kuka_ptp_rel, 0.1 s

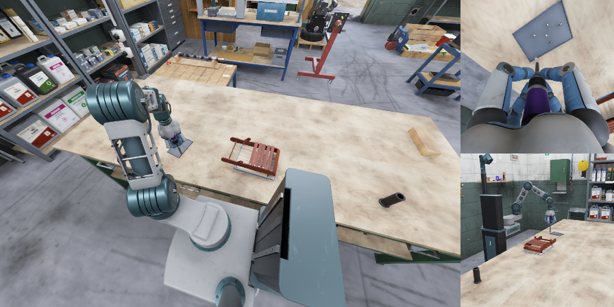R joints 6 58 23 109 2 46 112, 388 -357 128, -1 -3 -100, -100 -5 1, 20, tips 0 -21 156, 20 0 156, 0 18 155, -20 0 155. Torso joints 575. Base. Head -75 54. Camera -41 92 778, 15 -57 -81, -97 -26 0

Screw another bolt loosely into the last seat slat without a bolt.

GRIP(4.7)
SET_index({index_x 0.0, index_y 0.0, index_z 1.0})
SET_middle({middle_x 0.0, middle_y 0.0, middle_z 1.0})
SET_ring({ring_x 0.0, ring_y -1.0, ring_z 1.0})
